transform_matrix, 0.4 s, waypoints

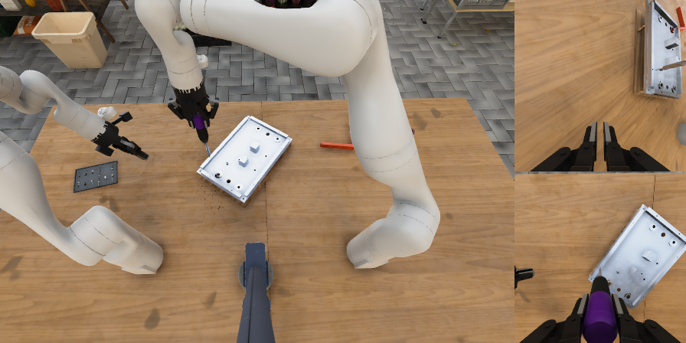R 385 152 254, -1 1 -100, 0 -100 -1, 31. L 377 378 102, -4 -52 -85, -43 -76 49, 8. Camera -94 -2 808, 49 -1 -87, -2 -100 0
right matrix: 1.000 -0.002 -0.009 0.385 -0.002 -1.000 0.006 0.152 -0.009 -0.006 -1.000 0.254; gripper: 0.031
left matrix: 0.900 -0.434 -0.039 0.377 -0.389 -0.759 -0.522 0.378 0.197 0.485 -0.852 0.102; gripper: 0.008

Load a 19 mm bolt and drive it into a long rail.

right matrix: 1.000 -0.002 -0.008 0.385 -0.002 -1.000 0.007 0.152 -0.008 -0.007 -1.000 0.255; gripper: 0.000
left matrix: 0.999 -0.046 -0.020 0.351 -0.049 -0.974 -0.219 0.469 -0.009 0.220 -0.975 0.087; gripper: 0.009
